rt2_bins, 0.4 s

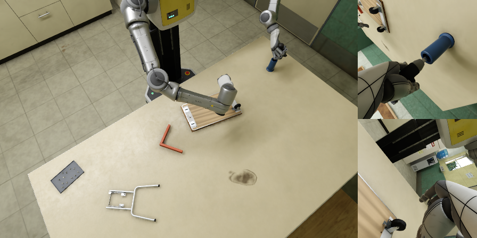R 559 24 869, 0 52 -85, -95 27 17, 73, tips 9 -10 133, 16 112 134, 7 47 80, -11 44 72. L 598 446 920, 84 48 -24, -36 83 42, 0, tips 24 -80 122, 25 -88 109, 6 -63 93, -13 -54 86. Base. Camera 1044 -585 1894, -41 23 -88, 57 82 -5

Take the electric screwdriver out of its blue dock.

0 128 128 128 128 128 128 75 128 128 128 128 128 128 128 128 128 128 128 128 127 129 165 127 128 130 255 128 128 128 128 128 128 128 128 127 128 129 128 128 128 128
